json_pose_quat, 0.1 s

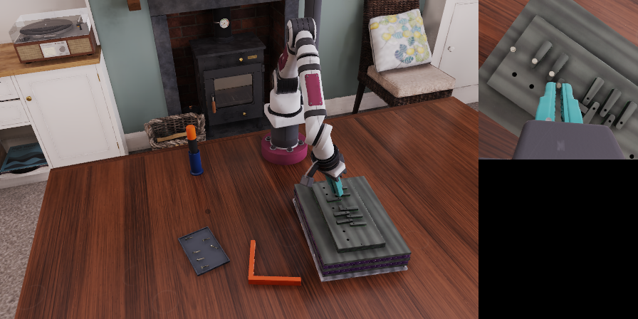R 390 14 885, -15 36 -92, 92 39 1, 6. Camera 1127 -416 1604, -79 17 -59, 25 97 -5
{"arm": {"position": [0.390, 0.014, 0.885], "rotation": [0.163, -0.541, -0.818, -0.113], "gripper": 0.006}}

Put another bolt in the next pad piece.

{"arm": {"position": [0.391, 0.015, 0.882], "gripper": 0.000}}
